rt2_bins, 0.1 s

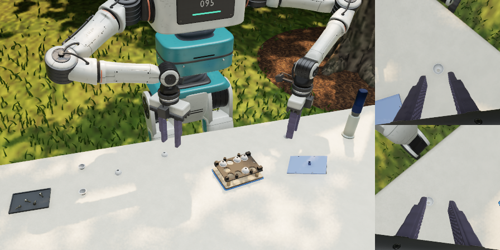R 293 -183 65, -1 1 -100, 79 62 0, 44. L 365 263 37, 0 0 -100, -63 78 0, 44. Base. Camera 1190 -456 831, -75 28 -60, 35 94 0

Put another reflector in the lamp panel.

0 126 125 121 128 128 129 167 128 128 128 128 128 128 168 128 128 128
